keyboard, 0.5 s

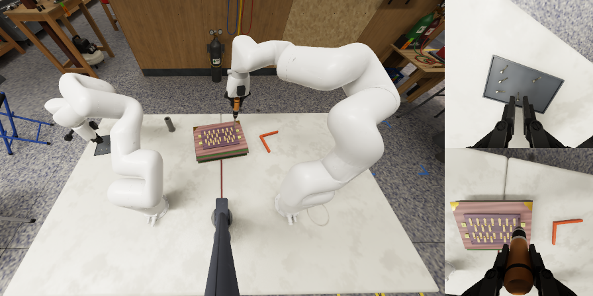R 73 516 598, 0 100 -2, 98 1 19, 31. L -745 724 517, -1 100 1, -53 -1 85, 12. Camera 794, 0 85 53, 100 0 0

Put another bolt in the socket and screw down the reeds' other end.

R> x31 L> d4 r1 w1 q40
